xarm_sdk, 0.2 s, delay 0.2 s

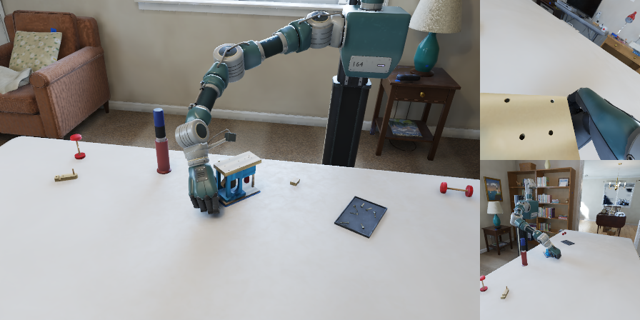R 614 -418 -4, -10 19 -98, 96 28 -5, 0, tips 18 39 106, 19 53 108, 6 44 74, -10 40 66, -21 39 59. Base. Camera 1442 -235 662, -85 -12 -51, -15 99 1
arm.set_servo_cartesian([613.9, -418.3, -4.2, -177.2, -12.1, 105.6])
arm.set_gripper_position(0)
arm.move_thumb(17.5, 38.5, 106.4)
arm.move_index(19.2, 53.5, 107.9)
arm.move_middle(5.8, 43.9, 74.3)
arm.move_ring(-10.1, 40.0, 65.8)
arm.move_little(-20.9, 39.4, 59.2)
base.move(0.0, 0.0, 0.0)

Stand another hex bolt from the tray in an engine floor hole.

arm.set_servo_cartesian([613.7, -418.2, -4.4, -177.1, -12.1, 105.6])
arm.set_gripper_position(5)
arm.move_thumb(17.5, 40.3, 105.6)
arm.move_index(18.9, 51.2, 107.9)
arm.move_middle(5.8, 43.7, 72.1)
arm.move_ring(-10.1, 39.9, 64.8)
arm.move_little(-21.0, 39.4, 58.2)
base.move(-0.1, 0.1, 0.0)
